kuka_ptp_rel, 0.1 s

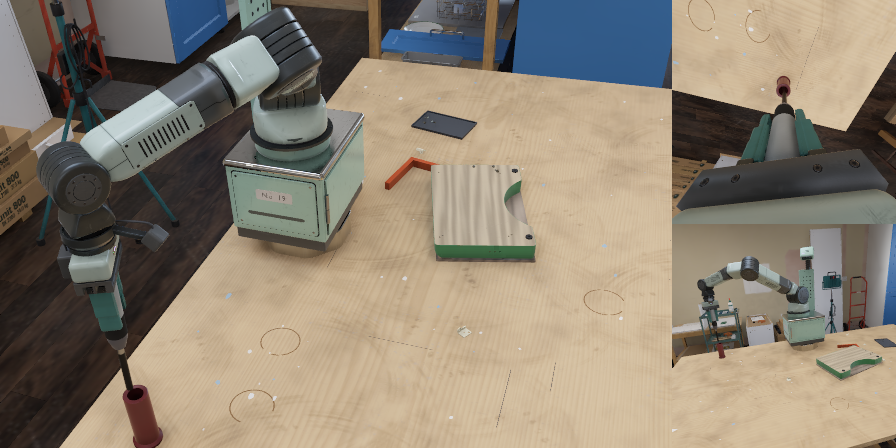R joints 61 57 -62 77 51 75 29, -37 -602 1037, 0 0 -100, 44 -90 0, 32. Camera 557 -1236 1749, -30 76 -58, 94 34 -5

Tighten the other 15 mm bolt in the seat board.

PTP_REL {A1 0.04, A2 -0.16, A3 -0.07, A4 -0.16, A5 -0.15, A6 0.23, A7 0.08}
GRIP(0.0)
